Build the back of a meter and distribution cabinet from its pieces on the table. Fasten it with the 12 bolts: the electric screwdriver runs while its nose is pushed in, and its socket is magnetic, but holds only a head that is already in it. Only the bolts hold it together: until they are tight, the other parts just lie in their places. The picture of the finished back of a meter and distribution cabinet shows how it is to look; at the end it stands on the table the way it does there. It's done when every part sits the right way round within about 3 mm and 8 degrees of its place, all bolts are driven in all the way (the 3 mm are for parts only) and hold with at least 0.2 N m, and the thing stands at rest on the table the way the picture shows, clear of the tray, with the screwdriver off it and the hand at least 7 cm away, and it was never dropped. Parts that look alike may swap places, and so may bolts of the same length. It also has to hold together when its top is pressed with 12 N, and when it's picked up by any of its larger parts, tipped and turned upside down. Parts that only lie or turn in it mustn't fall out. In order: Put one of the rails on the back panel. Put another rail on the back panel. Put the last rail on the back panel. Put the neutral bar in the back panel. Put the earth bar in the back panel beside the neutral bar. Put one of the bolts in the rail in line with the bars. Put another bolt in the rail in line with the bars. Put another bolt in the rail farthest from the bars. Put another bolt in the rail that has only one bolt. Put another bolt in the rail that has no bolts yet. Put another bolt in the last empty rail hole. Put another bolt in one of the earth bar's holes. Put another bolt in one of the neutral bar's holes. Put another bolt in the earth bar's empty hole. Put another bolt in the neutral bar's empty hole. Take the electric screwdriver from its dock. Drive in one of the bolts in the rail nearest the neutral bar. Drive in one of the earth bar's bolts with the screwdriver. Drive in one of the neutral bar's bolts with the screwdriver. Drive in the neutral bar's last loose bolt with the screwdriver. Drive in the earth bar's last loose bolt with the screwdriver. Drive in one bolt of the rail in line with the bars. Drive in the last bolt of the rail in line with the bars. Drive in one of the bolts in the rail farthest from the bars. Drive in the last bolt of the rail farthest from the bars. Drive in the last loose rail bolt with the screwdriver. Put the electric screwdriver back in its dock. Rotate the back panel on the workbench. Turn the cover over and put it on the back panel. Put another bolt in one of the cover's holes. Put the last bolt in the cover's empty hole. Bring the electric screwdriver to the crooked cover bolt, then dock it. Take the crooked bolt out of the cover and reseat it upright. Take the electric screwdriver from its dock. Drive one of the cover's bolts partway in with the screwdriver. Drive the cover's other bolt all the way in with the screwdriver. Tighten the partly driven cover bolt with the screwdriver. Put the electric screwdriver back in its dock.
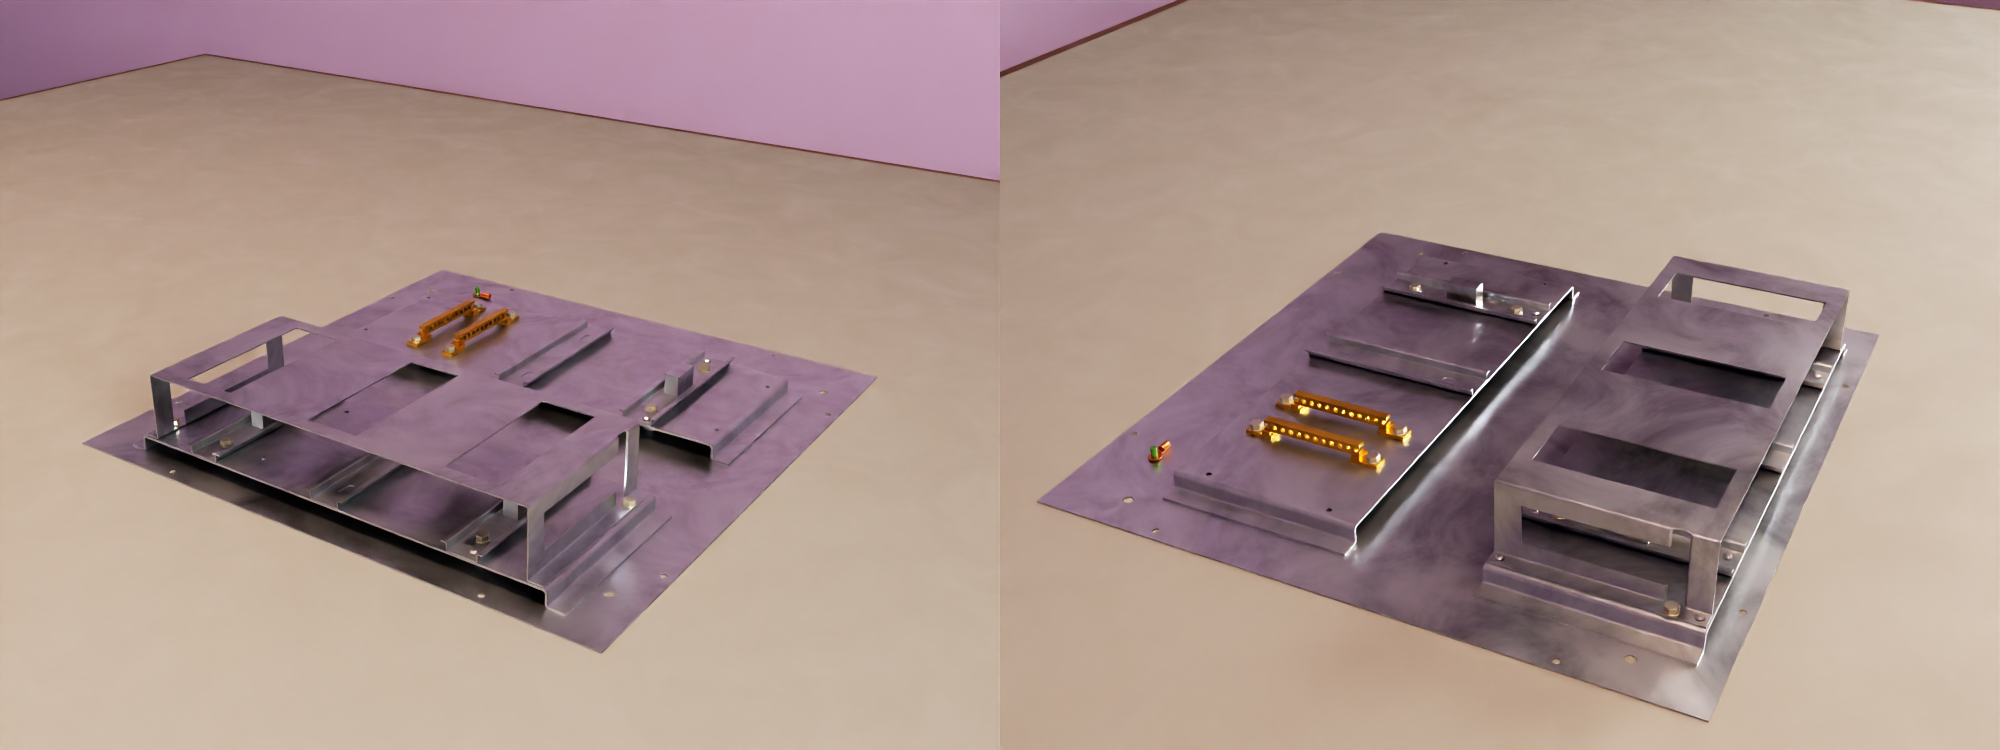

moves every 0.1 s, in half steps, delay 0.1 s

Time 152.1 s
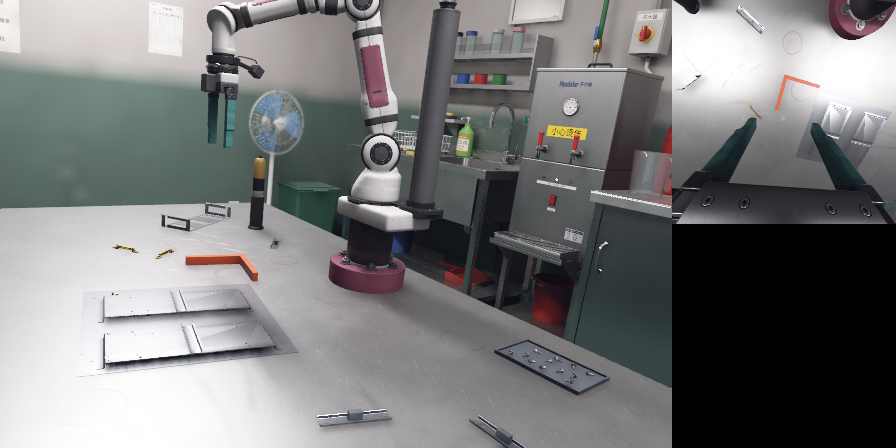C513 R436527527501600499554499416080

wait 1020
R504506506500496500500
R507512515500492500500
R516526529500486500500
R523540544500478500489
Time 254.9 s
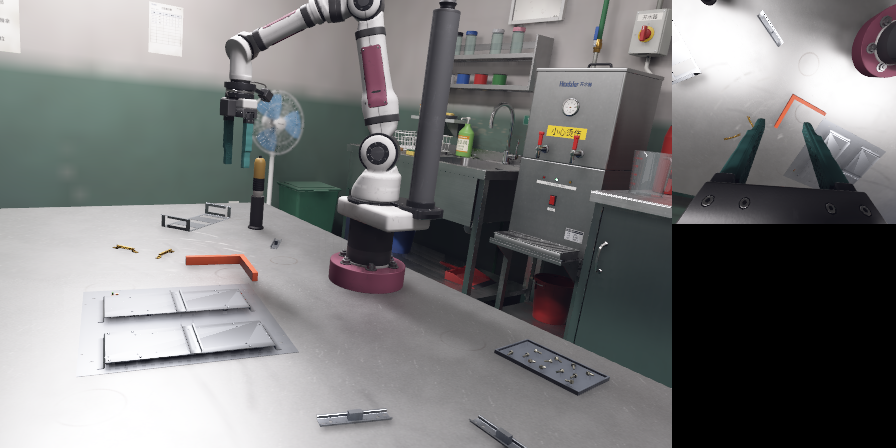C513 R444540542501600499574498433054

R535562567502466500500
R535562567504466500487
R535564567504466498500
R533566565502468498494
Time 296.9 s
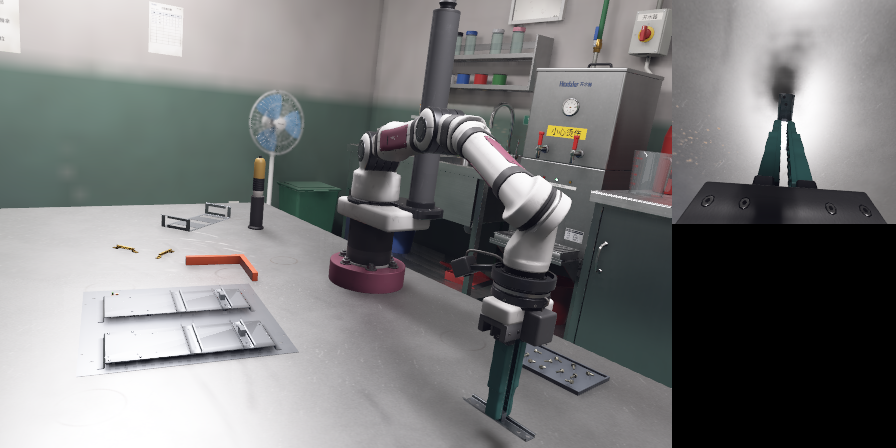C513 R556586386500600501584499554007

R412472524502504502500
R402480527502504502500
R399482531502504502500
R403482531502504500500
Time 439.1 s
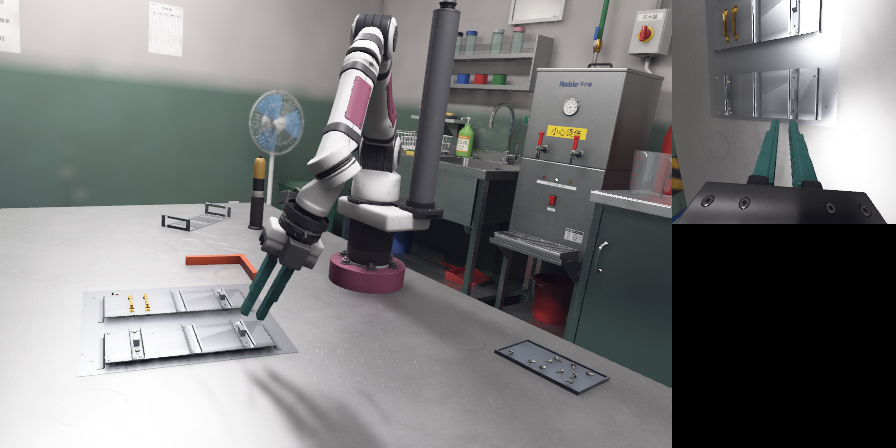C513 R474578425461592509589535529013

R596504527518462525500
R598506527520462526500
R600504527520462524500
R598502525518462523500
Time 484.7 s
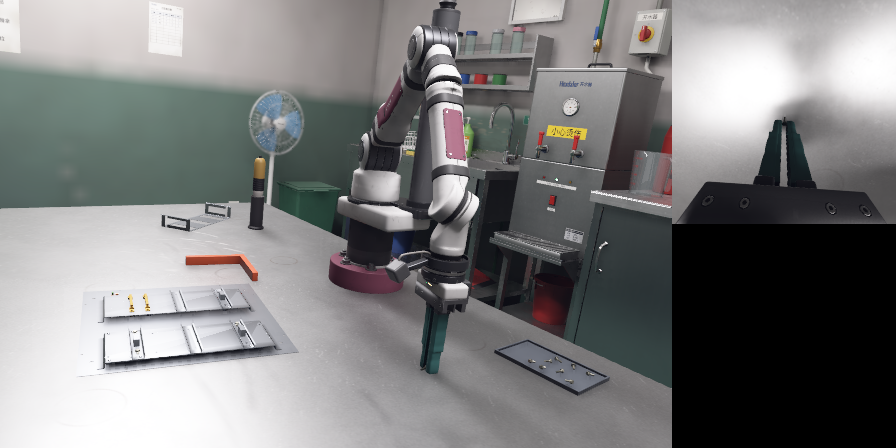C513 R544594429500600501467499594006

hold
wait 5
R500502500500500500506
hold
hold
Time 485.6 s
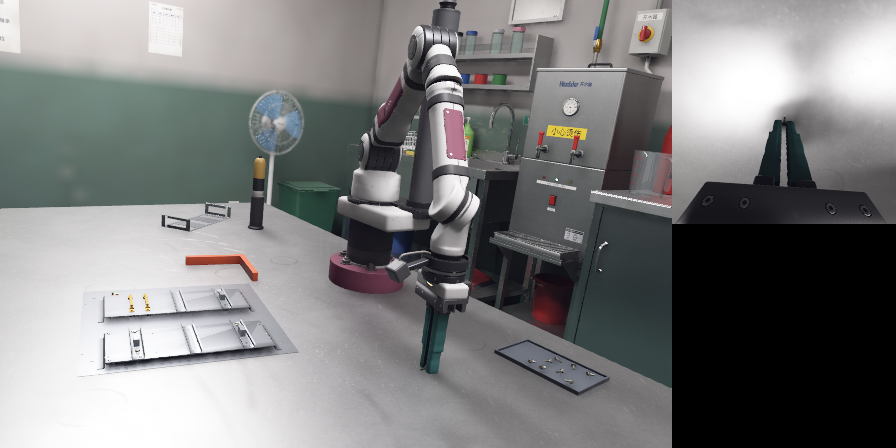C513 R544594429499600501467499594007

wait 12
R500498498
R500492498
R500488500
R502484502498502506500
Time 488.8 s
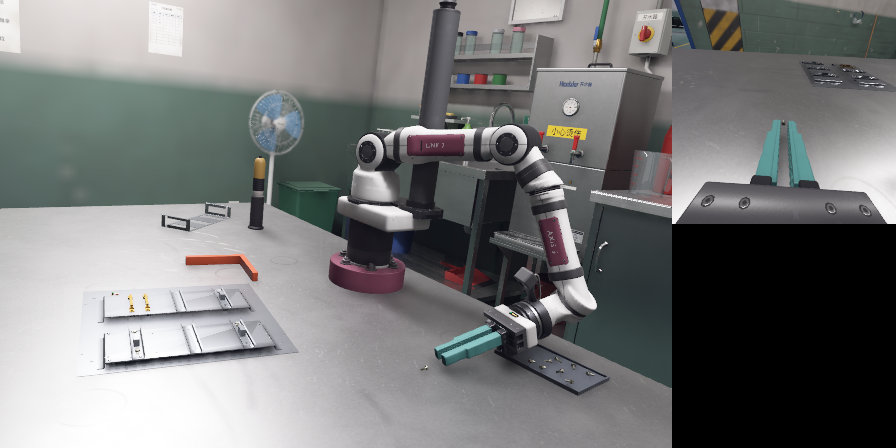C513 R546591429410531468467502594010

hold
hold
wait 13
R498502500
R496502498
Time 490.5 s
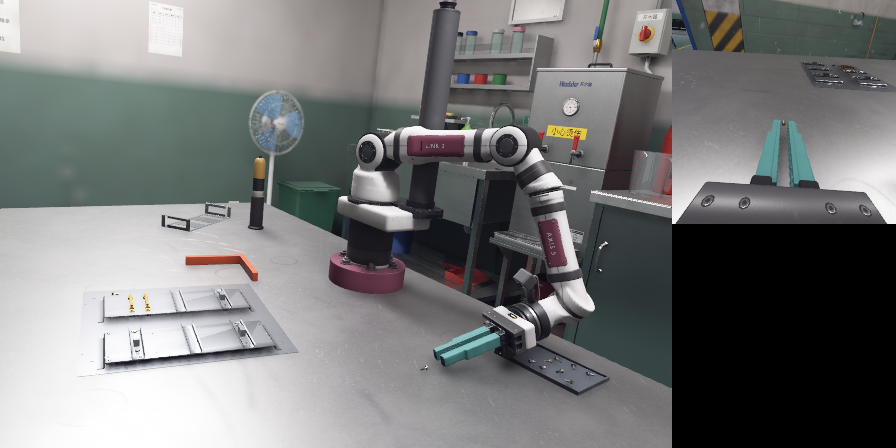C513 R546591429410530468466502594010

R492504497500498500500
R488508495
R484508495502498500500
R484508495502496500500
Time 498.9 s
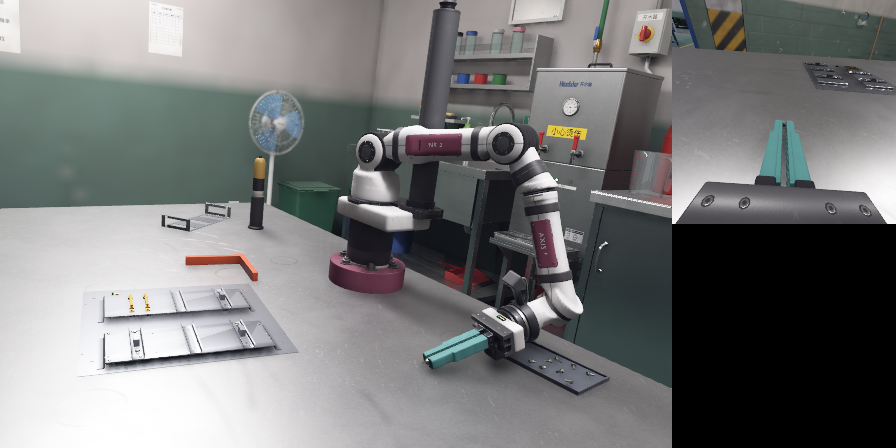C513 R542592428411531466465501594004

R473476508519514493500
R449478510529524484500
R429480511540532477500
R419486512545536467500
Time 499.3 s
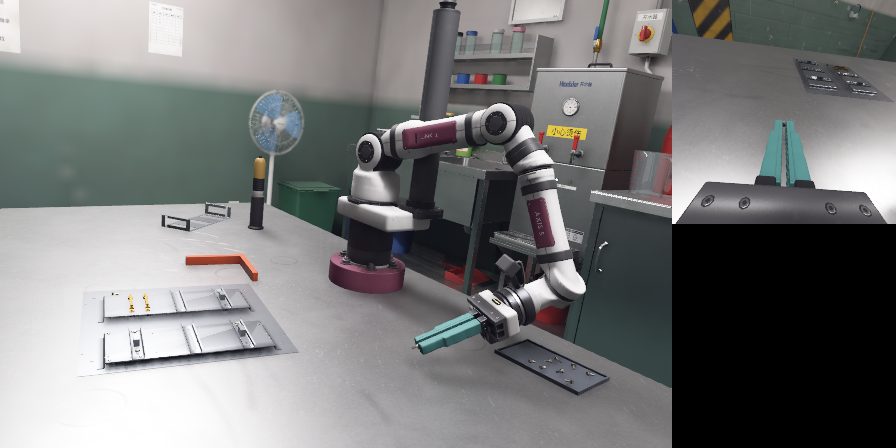C513 R536586430411541481474490596004

R415492514543536461500
R417494512535532454500
R421492508526528450500
R421492506516524447500
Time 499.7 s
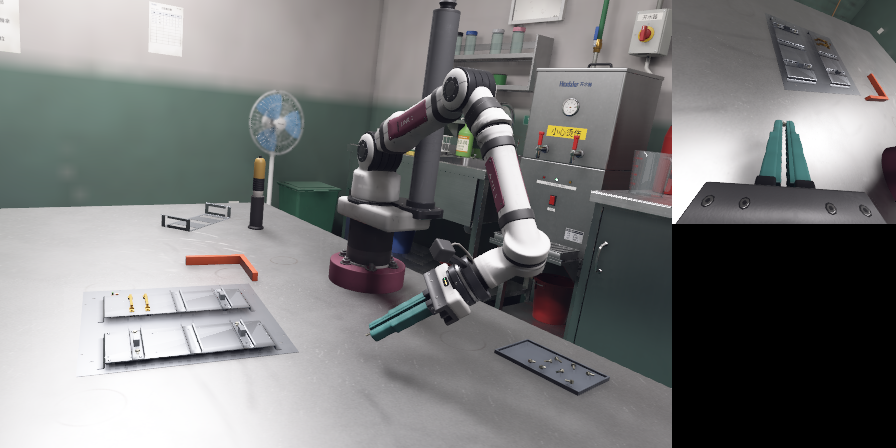C513 R519584433427566519492464593004

R421492506508522446500
R420494502498520450500
R416494498488518451500
R414492494477516456500
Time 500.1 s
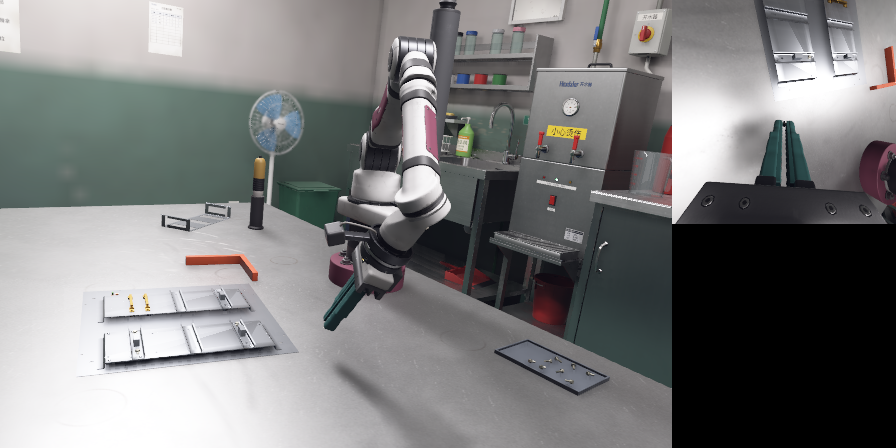C513 R502582434464587534493461592004

R414492492471514464500
R418496492468512472500
R426502495465512479500
R440512494471510488500
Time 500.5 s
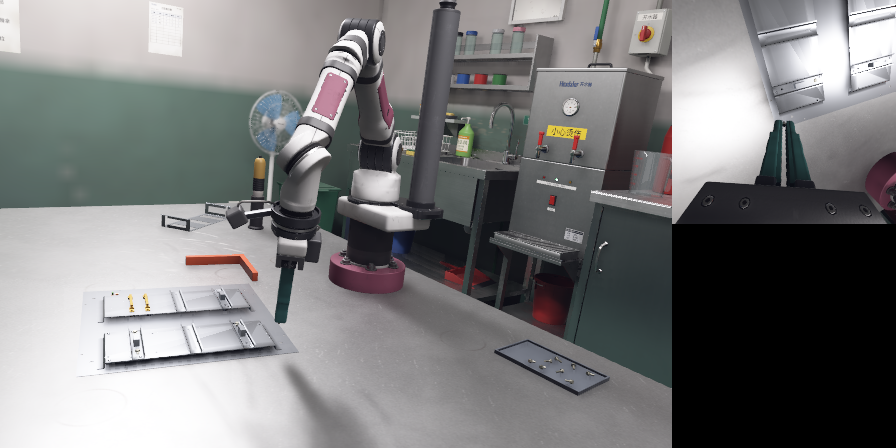C513 R484580432495598517495482598004

R458520493480506495500
R478524496490504497500
R492524501
R500518502498500500500
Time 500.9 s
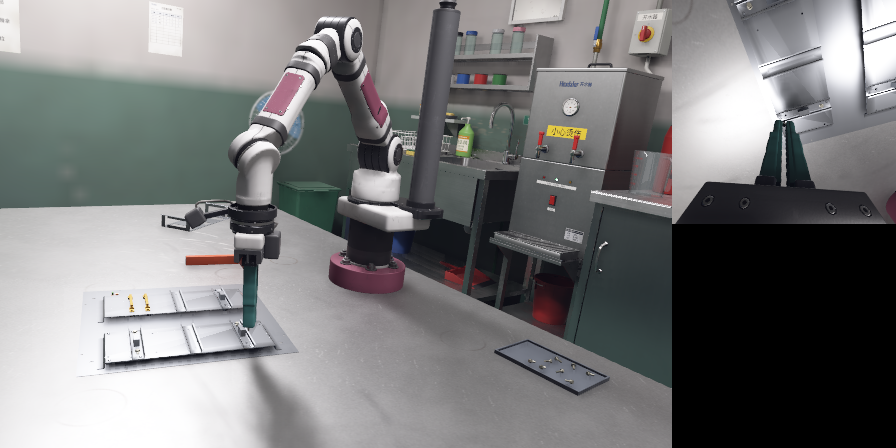C513 R474584431503600502500499600004

R502510502
hold
hold
hold
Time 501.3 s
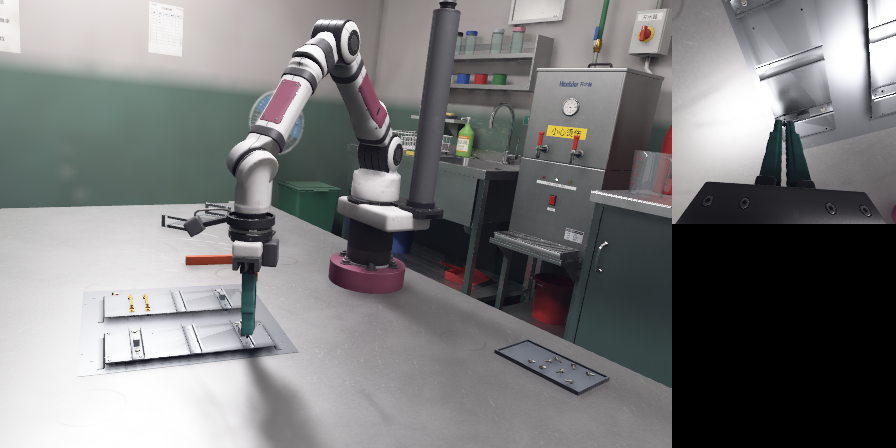C513 R474587431503600501500499600004

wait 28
R500502500
R500504500
R500506500500500502500
R498508502
R498510502
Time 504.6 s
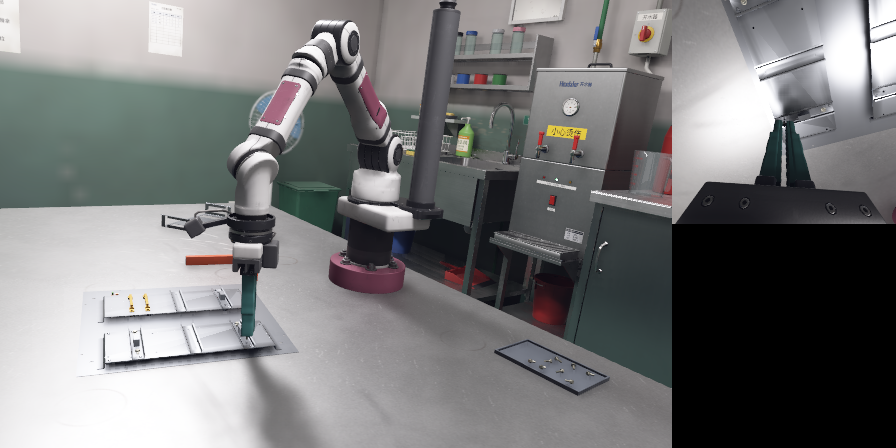C513 R474587431502600501500499600004

R500508500
R500506500
hold
hold
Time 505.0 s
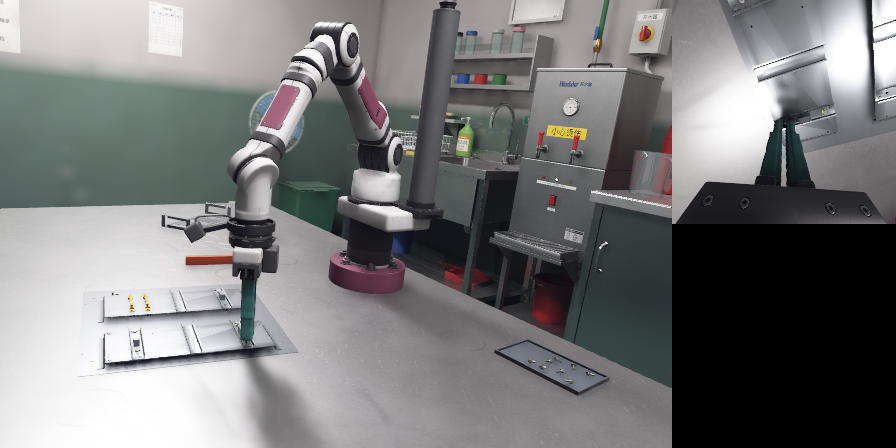C513 R474589431502600501500499600004

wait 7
R500502500
hold
R500502500
R500504500
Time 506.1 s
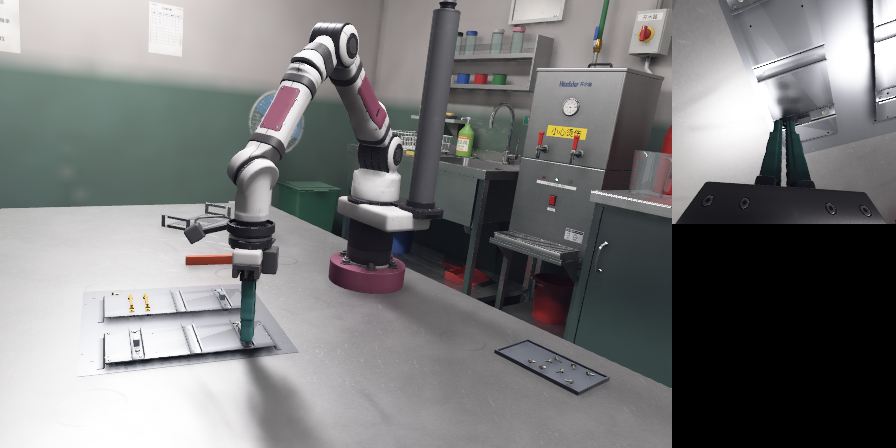C513 R474590431502600501500499600004

hold
R500504498
R500502498500512500500
R500502498500528500500
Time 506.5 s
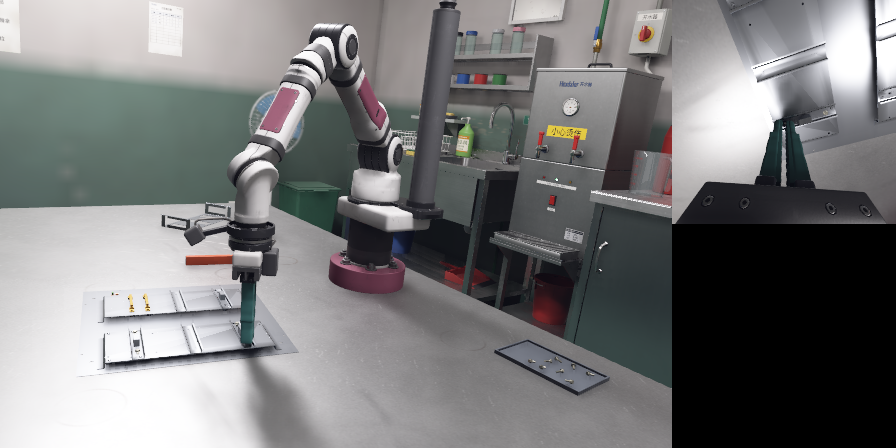C513 R474590431502600501501499600004

R502502500500536500500
R502502500500536500500
R500502500500536500500
R500502500500538500500
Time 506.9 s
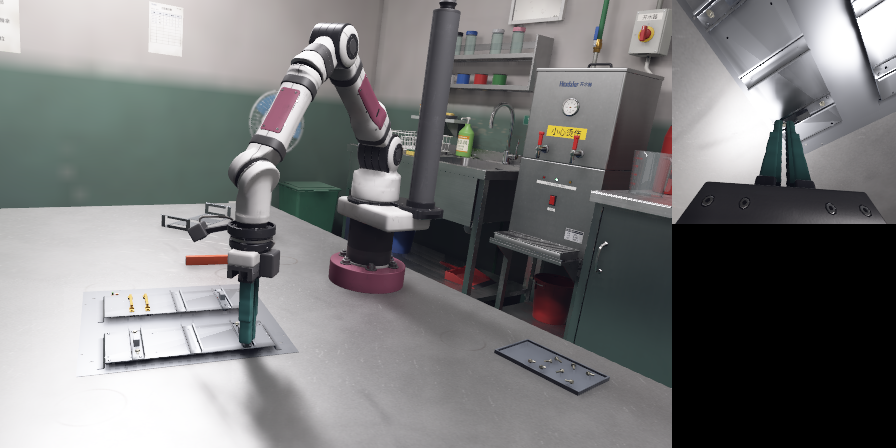C513 R474590431502600500527499596004

R500502500500538500500
R500502500500536500500
R500502500500536500500
R500502500500538500500
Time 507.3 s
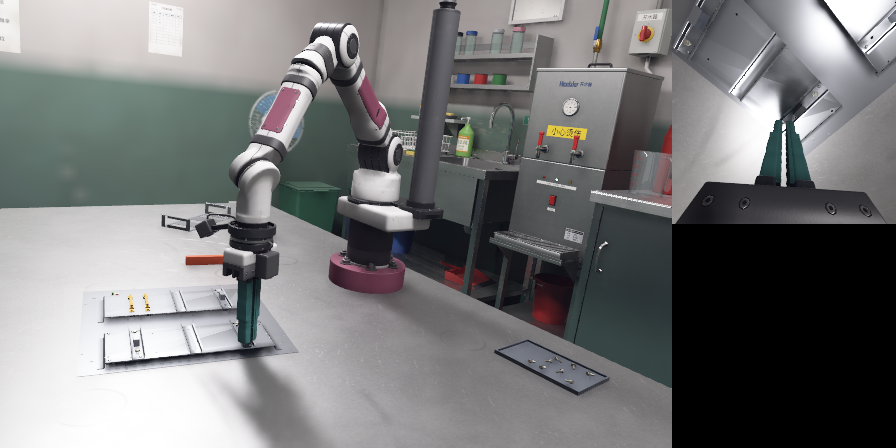C513 R474590430502600500552499585004

R500502500500538498500
R500502500500538498500
R500502500500538500500
R500502500500536500500
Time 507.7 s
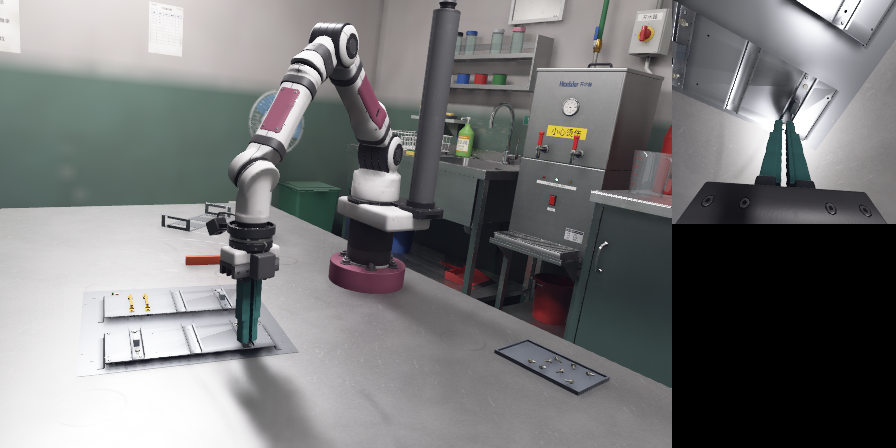C513 R474590430502600500572499569004

R500502500500536500500
R500502500500538500500
R500502500500538500500
R500502500500536500500
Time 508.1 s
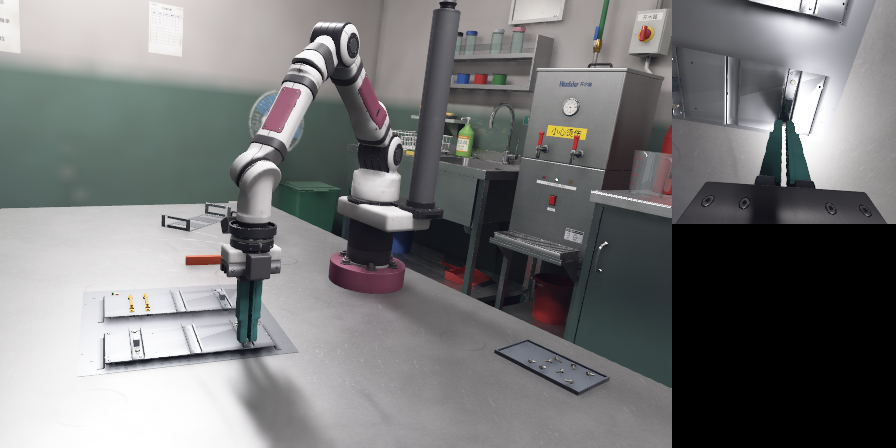C513 R473590429501600499588499547004

R500502500500536500500
R500502500498538500500
R500502500498538500500
R500502500500538498500
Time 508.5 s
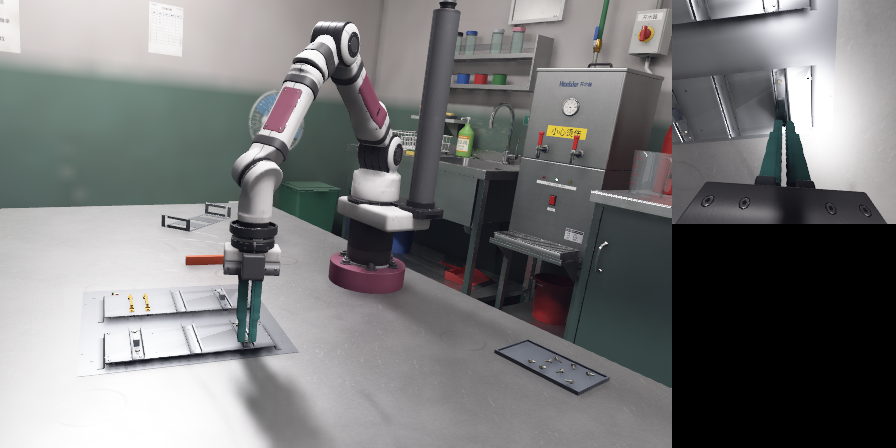C513 R473590429501600498599500517004

R500502500500536498500
R500502500500536500500
R500502500500538500500
R500502500500536500500
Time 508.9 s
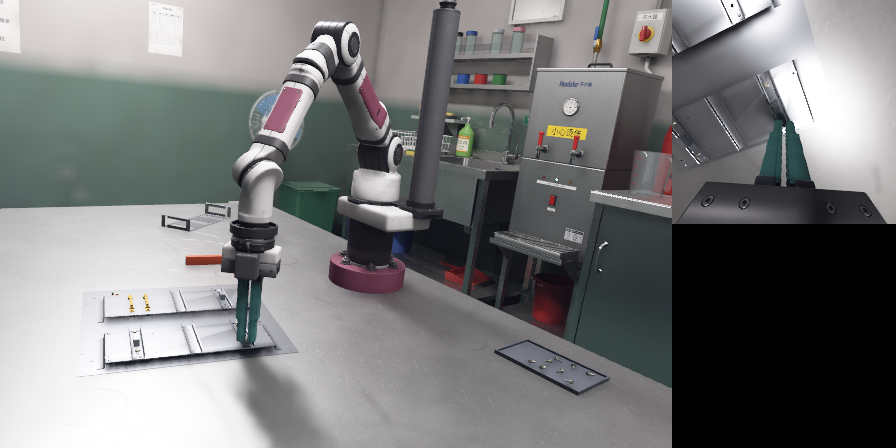C513 R472590429500600498599499489004

R500502500500524500500
hold
hold
hold
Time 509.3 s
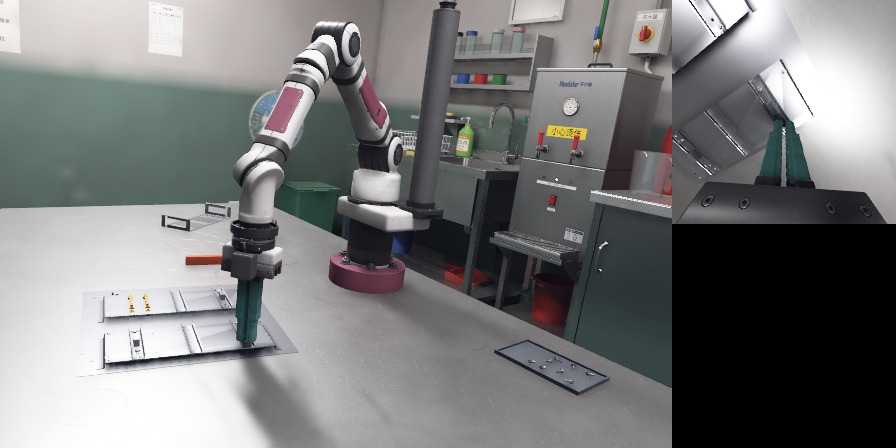C513 R472590429500600498597500475004

hold
hold
hold
hold
R500500500
R500498498
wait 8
R500500498
hold
R500500498500500500515
R500500498500500500509
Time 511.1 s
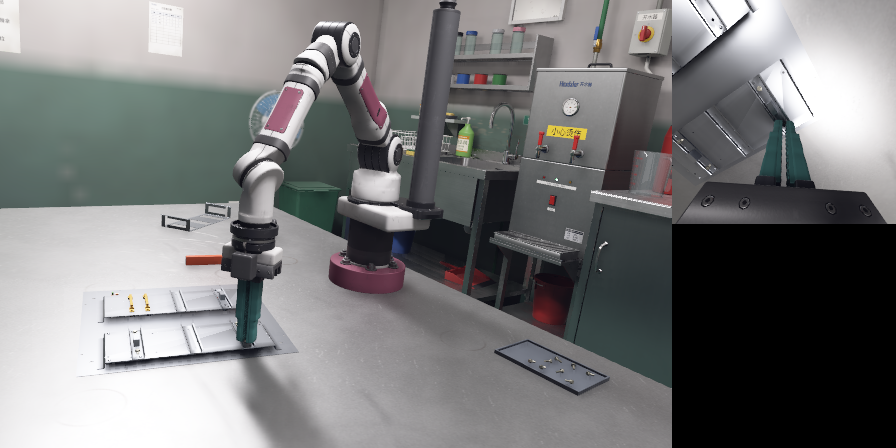C513 R472590429500600499597500475004

hold
R500500500
hold
hold
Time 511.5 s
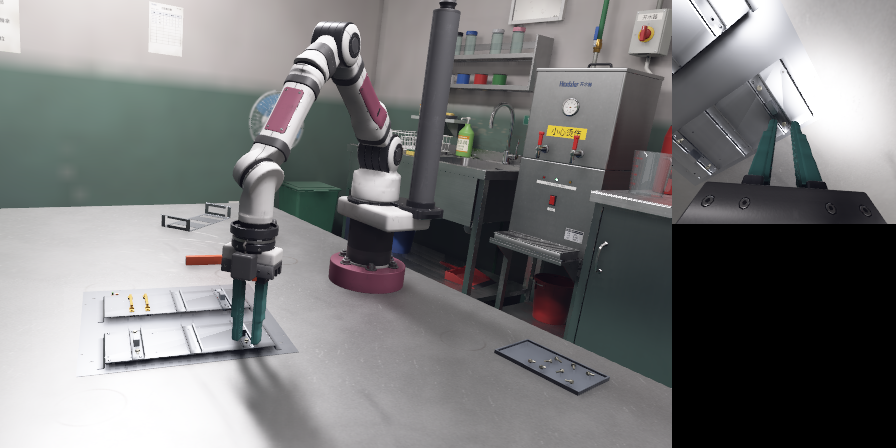C513 R472590429500600499597500475019

hold
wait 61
R500498500
R500494498
R500486498
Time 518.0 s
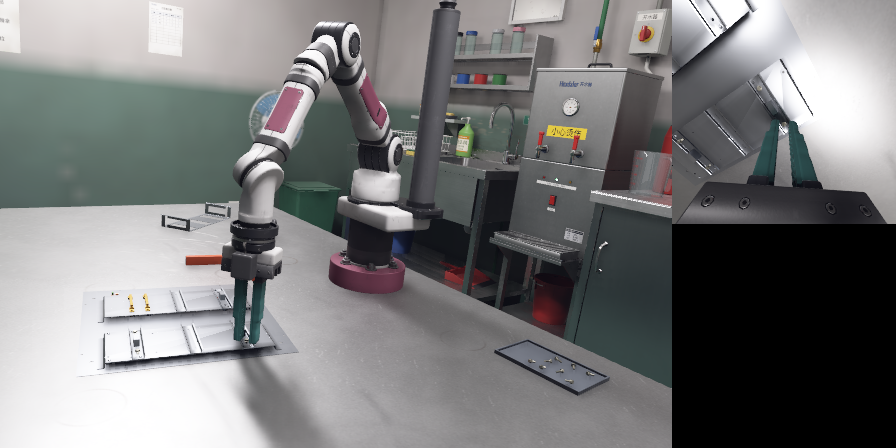C513 R472590429500600499597500475013

R504474500
R512468503500496500500
R526466500500488500500
R542470497500480500500
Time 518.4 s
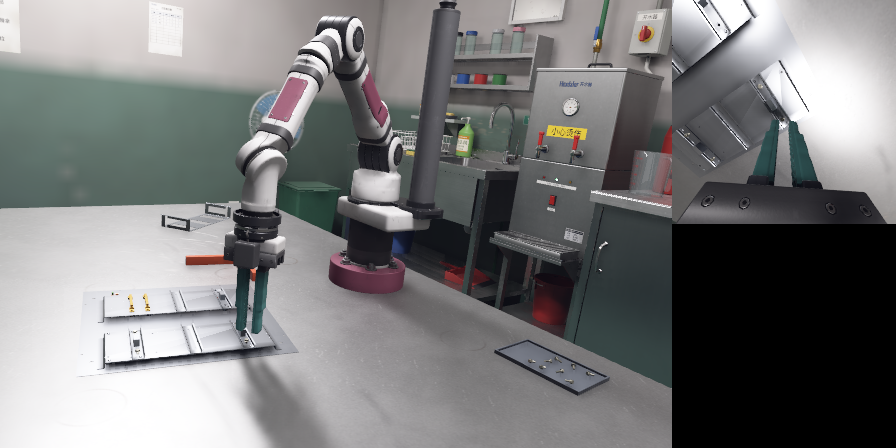C513 R473585429500600499597500476013

R565482495500470500500
R583492496502462498500
R594494499502456498500
R602496504500452498503
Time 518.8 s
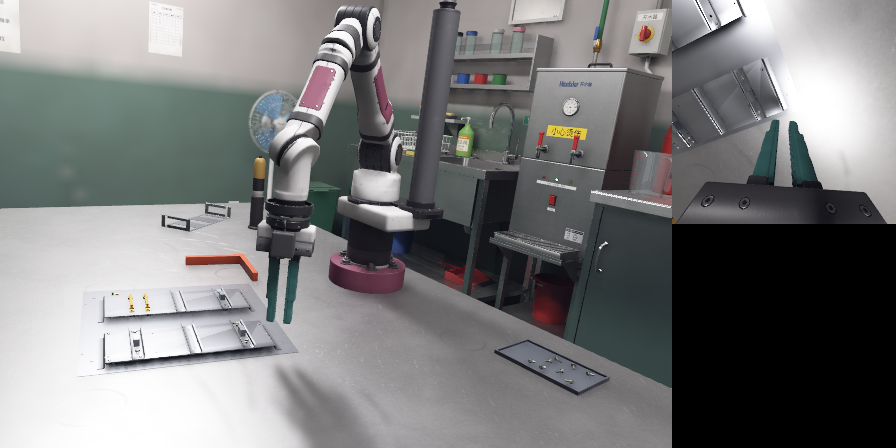C513 R487581428500600499600500497013

R604500504500452498500
R604500504502454498500
R606500506502452498495
R606502506500452498500
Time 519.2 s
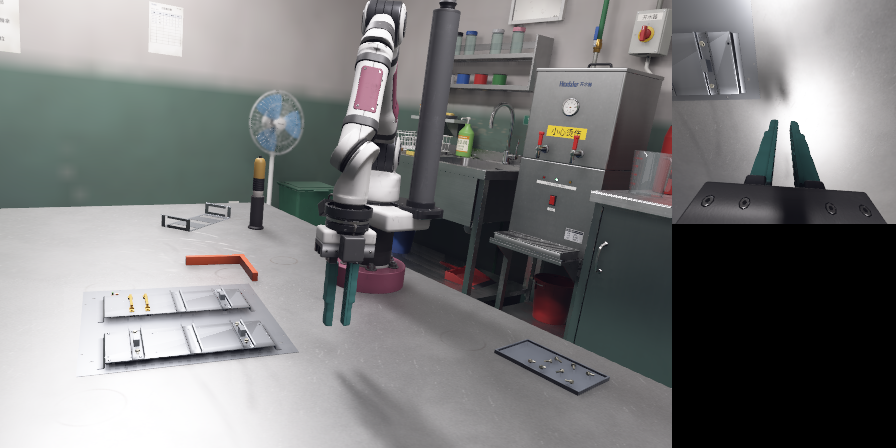C513 R506580429500600499596500528016

R608504506500452498500
R608504506500452498500
R606504506500454498500
R604502504502454498500
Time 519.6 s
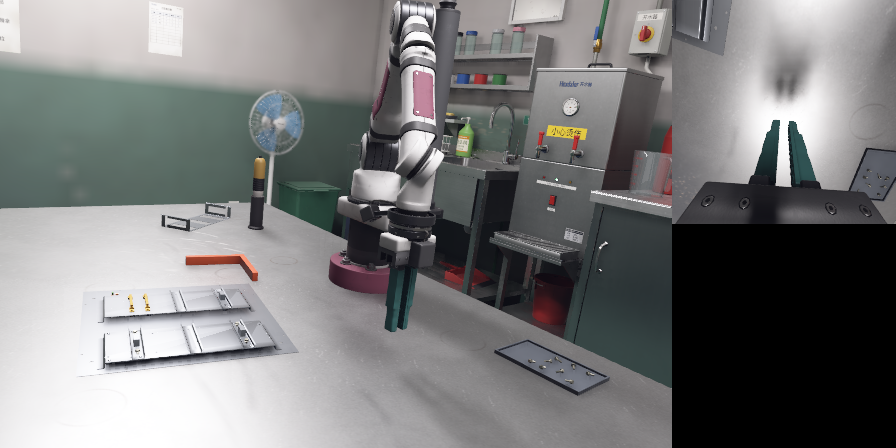C513 R533580431499600499577501564011

R604498504502452498500
R606500504500452496503
R606504500500452496500
R604506498500452498500
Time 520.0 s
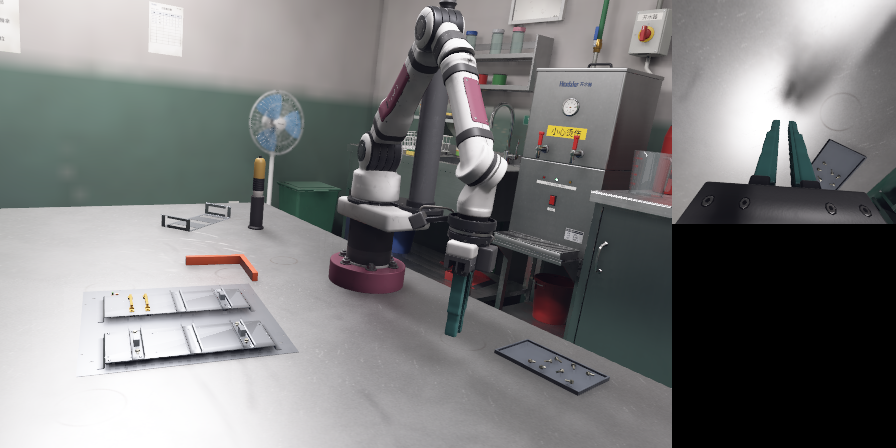C513 R555580432499600500550500586011

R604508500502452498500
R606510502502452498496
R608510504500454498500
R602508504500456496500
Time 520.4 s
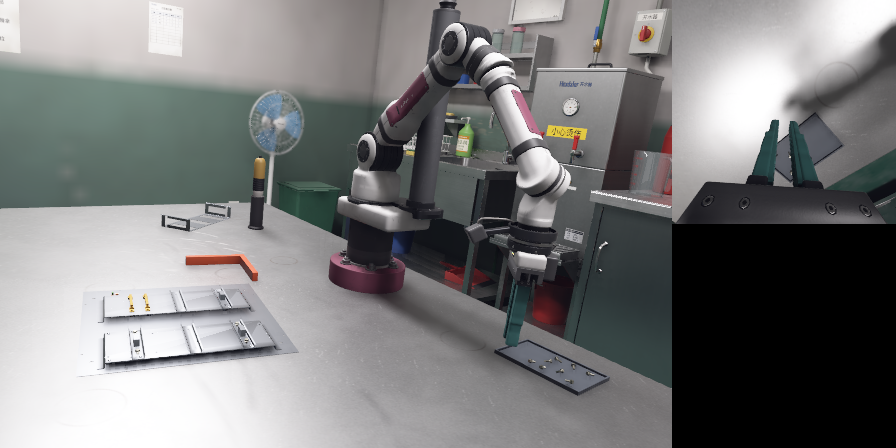C513 R578582433498600501517499599014

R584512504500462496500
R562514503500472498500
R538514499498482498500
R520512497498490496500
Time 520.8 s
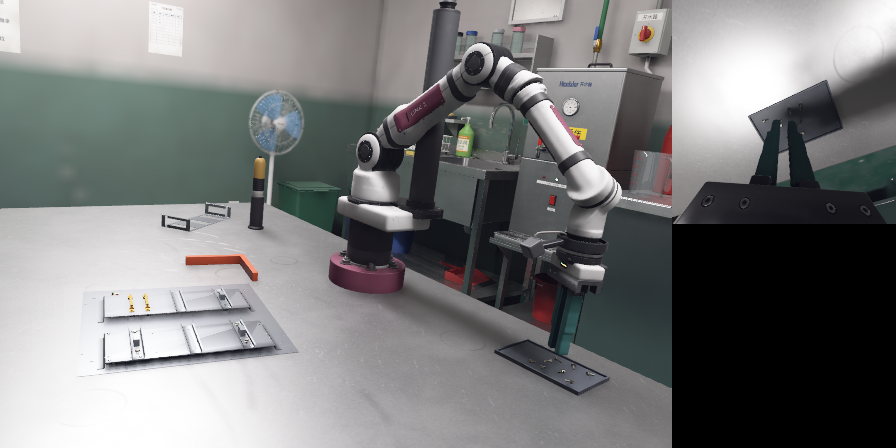C513 R596584434498600501489499599010

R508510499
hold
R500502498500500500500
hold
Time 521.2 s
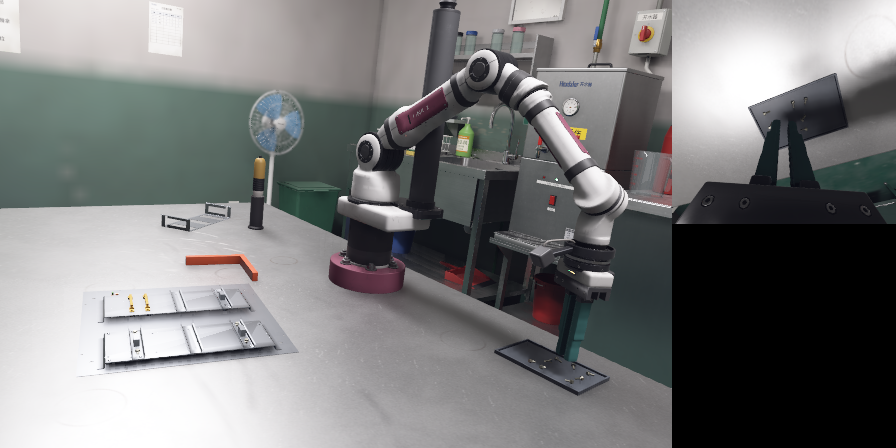C513 R599586434500600501484499599010

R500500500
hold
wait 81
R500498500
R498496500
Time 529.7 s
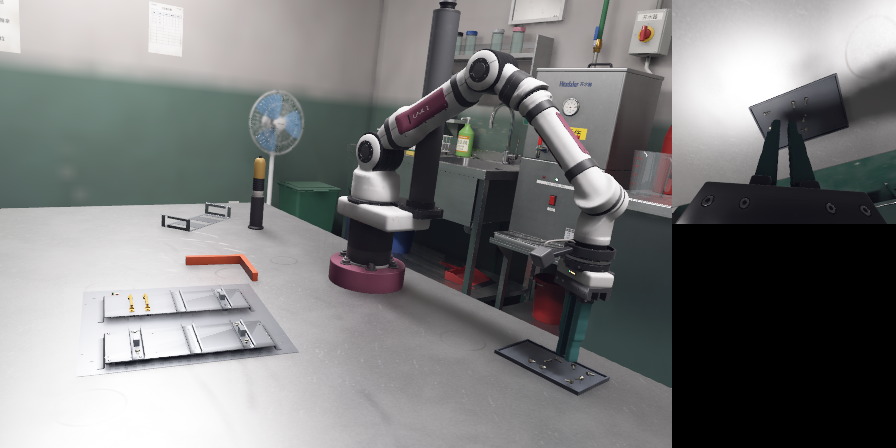C513 R599586434499600501484499599010

R498494500
R500490500
R502486498500504500500
R504484496500510500500
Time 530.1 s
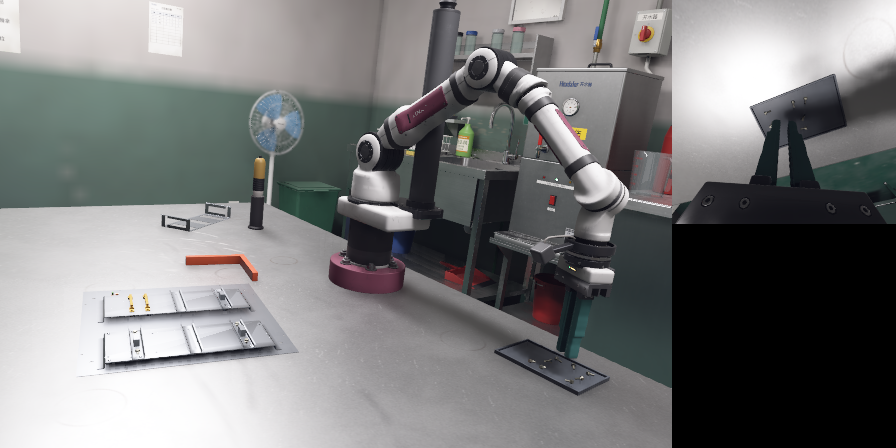C513 R598585434500600501485499599010

R507486490500516500500
R511492483500522500500
R513502481500526500500
R511512485500524500500
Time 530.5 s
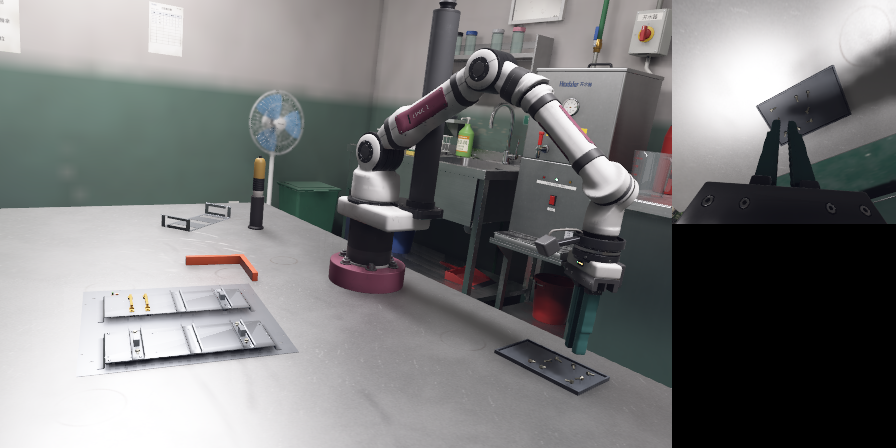C513 R600582431499600501498499600010

R507516488500516500500
R502516494500508498500
R500514498500504498500
R500508498
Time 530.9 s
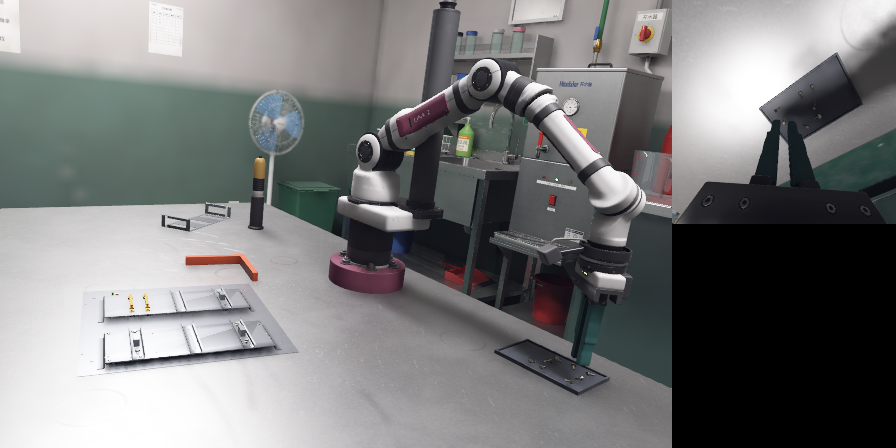C513 R602585429500600501509499600010

R502504498
hold
hold
hold
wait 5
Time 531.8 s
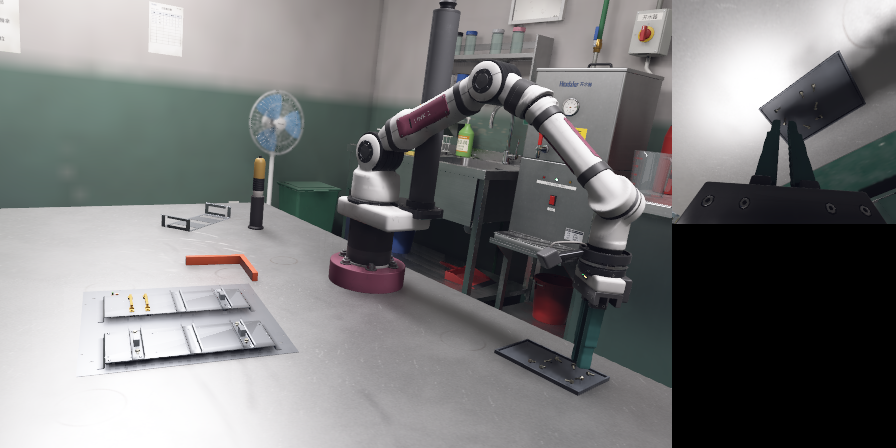C513 R602586429500600501509499600010

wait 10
R500504500
R500508500
R502514502
R502520502
R502524502500498500500
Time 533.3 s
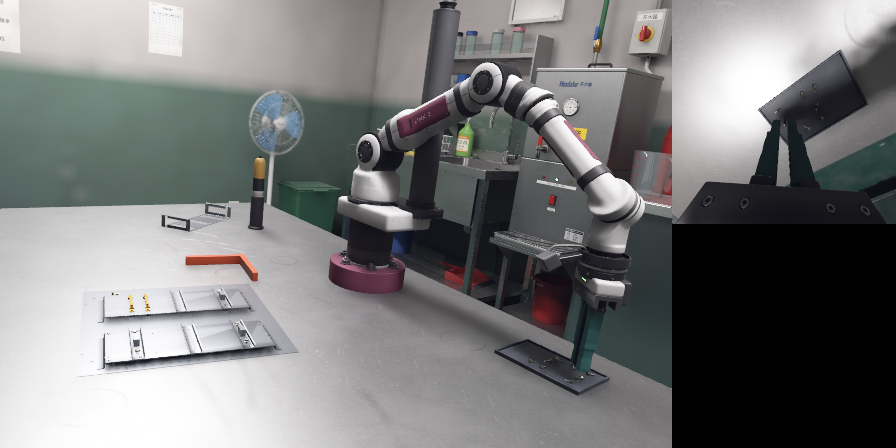C513 R602588429500600501509499600010

R502522500
R502516500
R500508500
R500504500
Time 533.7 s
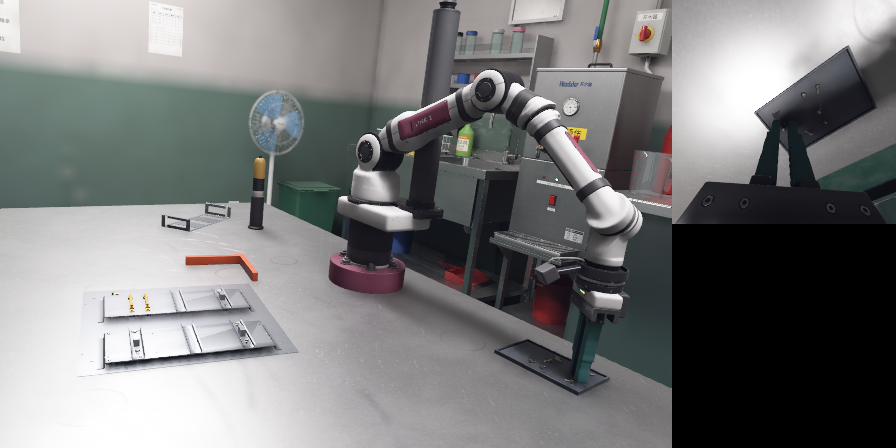C513 R602593429500600501509499600010

hold
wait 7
R500500500500500500497
hold
hold
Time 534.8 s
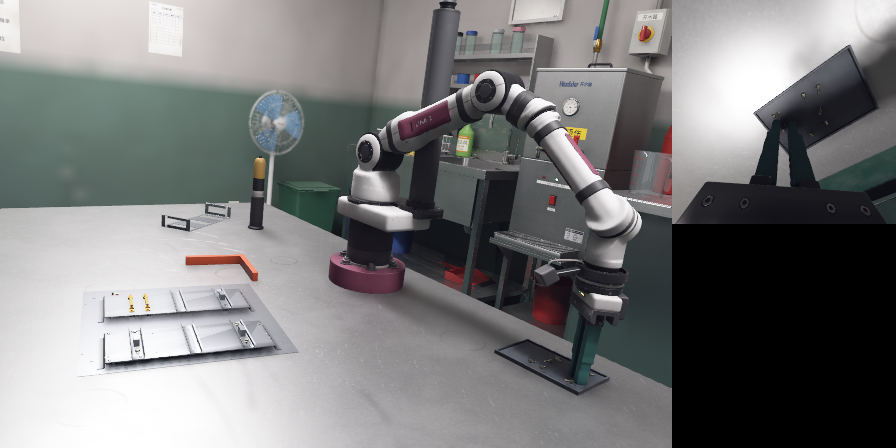C513 R602593429500600501509499600010

R500502500500500500497
hold
hold
hold
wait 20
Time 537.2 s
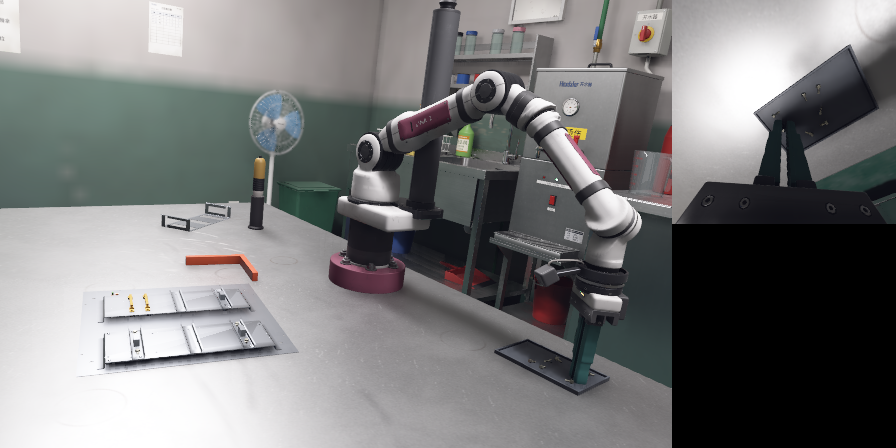C513 R602593429500600501509499600006

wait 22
R500498500
R500496500
R500488502
R498480502
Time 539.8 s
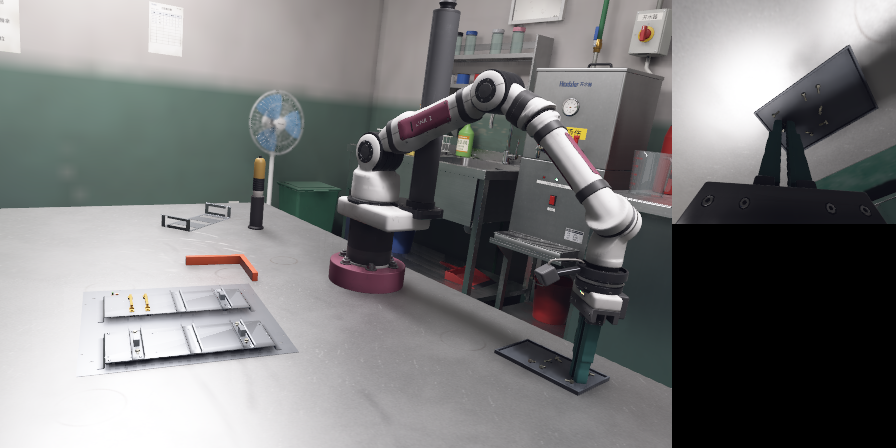C513 R602593429500600501509499600006

R488474499
R474470498
R454468497
R434470497500498500500
